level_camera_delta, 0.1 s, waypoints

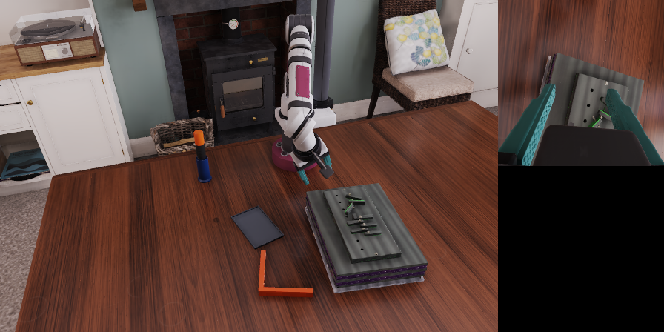R 148 663 861, 25 86 44, 89 -39 25, 59. Camera 1604, -3 59 81, 100 5 0

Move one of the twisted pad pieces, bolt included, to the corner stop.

R567522484524530525494
